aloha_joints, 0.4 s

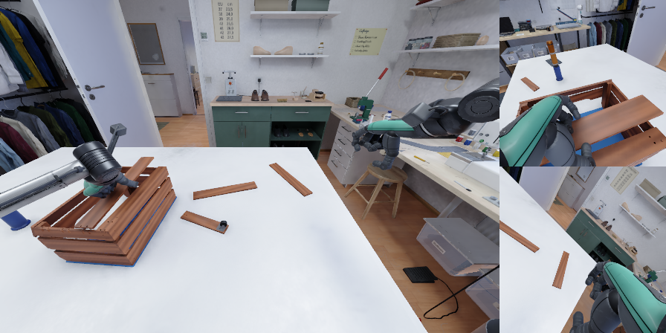R joints 74 74 -43 110 77 -68 18, 555 -307 1053, 16 5 -99, 95 25 17, 32, tips 16 15 108, 15 79 109, 6 44 74, -10 40 66, -21 39 60. L joints 69 67 -57 109 35 -94 131, 580 399 940, 52 -6 -85, -6 -100 3, 28, tips 16 -18 107, 16 -77 108, 6 -45 63, -11 -43 56, -22 -41 51. Torso joints 207. Base. Head 0 23. Camera 169 0 1276, 84 0 -54, 0 -100 0
[1.203, 1.177, -1.000, 1.898, 0.607, -1.638, 2.279, 0.29, 0.016, -0.018, 0.107, 0.016, -0.077, 0.108, 0.006, -0.045, 0.063, -0.011, -0.043, 0.056, -0.022, -0.041, 0.051, 1.298, 1.294, -0.755, 1.916, 1.340, -1.188, 0.316, 0.33, 0.016, 0.015, 0.108, 0.015, 0.079, 0.109, 0.006, 0.044, 0.074, -0.010, 0.040, 0.066, -0.021, 0.039, 0.060, 0.207, 0.000, 0.000, 0.000, 0.000, 0.400]

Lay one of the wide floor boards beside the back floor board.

[1.190, 1.180, -1.003, 1.901, 0.600, -1.629, 2.289, 0.13, 0.015, -0.023, 0.106, 0.017, -0.071, 0.106, 0.006, -0.045, 0.063, -0.011, -0.043, 0.056, -0.022, -0.041, 0.051, 1.297, 1.295, -0.754, 1.917, 1.341, -1.188, 0.316, 0.33, 0.015, 0.015, 0.108, 0.015, 0.079, 0.109, 0.006, 0.044, 0.074, -0.010, 0.041, 0.065, -0.021, 0.039, 0.060, 0.207, 0.000, 0.000, 0.000, 0.001, 0.400]
